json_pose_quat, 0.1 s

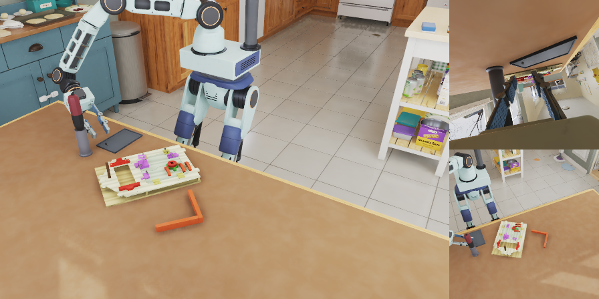R 543 -140 56, 24 85 -47, -96 27 0, 40. Base. Camera 1338 923 773, -71 -46 -54, -54 84 0
{"arm": {"position": [0.543, -0.140, 0.056], "rotation": [0.411, -0.516, 0.683, 0.314], "gripper": 0.040}, "base": [0.000, 0.000, 0.000]}

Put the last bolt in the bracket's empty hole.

{"arm": {"position": [0.540, -0.142, 0.056], "rotation": [0.431, -0.498, 0.685, 0.312]}}
